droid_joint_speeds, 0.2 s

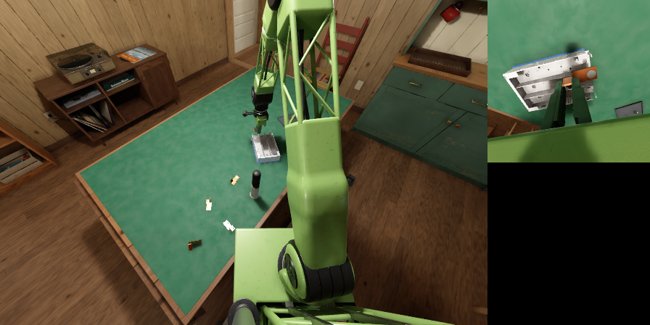R joints -9 42 118 0 20 -90, 752 107 103, 0 0 -100, 99 16 0, 13. Torso joints 663. Base. Head 0 54. Camera 13 195 815, 59 0 -81, 0 -100 0

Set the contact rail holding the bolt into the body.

[0.01, 0.10, 0.02, 0.00, -0.13, 0.04, 1.00, 0.000, 0.000, 0.000, 0.00, 0.00, 0.00]
